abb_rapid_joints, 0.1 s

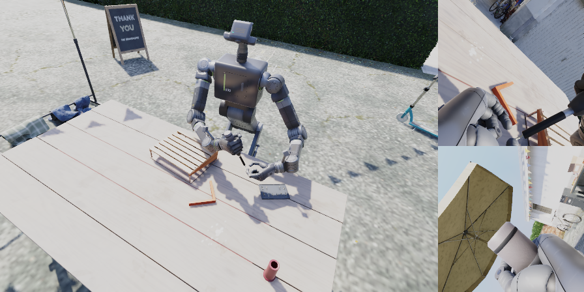R joints 45 -6 -47 65 158 -35 -19, 484 219 311, -42 75 51, 90 40 16, 0, tips 36 63 103, 19 35 72, 5 35 74, -9 29 69, -20 28 68. L joints 11 39 0 88 109 -61 22, 475 254 124, -7 -99 -13, -97 4 22, 4, tips 17 -33 106, 18 -61 108, 6 -43 74, -10 -41 65, -22 -40 58. Torso joints 271. Base. Camera 1292 431 948, -70 -29 -65, -42 90 5
T_ROB_R: MoveAbsJ [44.8,-6.1,-47.3,65.4,158.2,-35.4,-19.4], vmax, fine, tool0;
T_ROB_R: g_MoveTo 0.0;
T_ROB_R: Set_thumb [36.0,62.6,103.3];
T_ROB_R: Set_index [19.5,34.7,72.5];
T_ROB_R: Set_middle [5.4,35.2,73.5];
T_ROB_R: Set_ring [-8.6,28.7,69.1];
T_ROB_R: Set_little [-20.3,27.7,68.2];
T_ROB_L: MoveAbsJ [11.0,39.2,0.4,88.3,109.3,-61.1,21.6], vmax, fine, tool0;
T_ROB_L: g_MoveTo 4.4;
T_ROB_L: Set_thumb [17.2,-32.8,106.2];
T_ROB_L: Set_index [17.9,-61.3,108.1];
T_ROB_L: Set_middle [6.2,-43.0,73.9];
T_ROB_L: Set_ring [-10.0,-40.8,64.8];
T_ROB_L: Set_little [-21.7,-39.9,58.5];
Set_torso [271.2];
Set_base [0.0,0.0,0.0];

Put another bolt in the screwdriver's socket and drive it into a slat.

T_ROB_R: MoveAbsJ [46.8,-1.4,-49.6,68.3,159.7,-34.0,-18.5], vmax, fine, tool0;
T_ROB_R: Set_thumb [33.8,74.1,96.1];
T_ROB_R: Set_index [21.0,45.2,54.7];
T_ROB_R: Set_middle [5.7,40.2,50.5];
T_ROB_R: Set_ring [-10.6,41.9,48.4];
T_ROB_R: Set_little [-21.5,39.5,48.1];
T_ROB_L: MoveAbsJ [14.2,40.5,-3.1,88.6,105.5,-60.3,24.8], vmax, fine, tool0;
T_ROB_L: g_MoveTo 4.3;
T_ROB_L: Set_thumb [17.3,-33.4,105.7];
T_ROB_L: Set_index [17.3,-61.7,107.8];
T_ROB_L: Set_middle [6.2,-43.2,74.3];
T_ROB_L: Set_ring [-10.0,-39.8,65.8];
T_ROB_L: Set_little [-21.7,-38.9,59.5];
Set_base [-0.1,0.0,0.0];
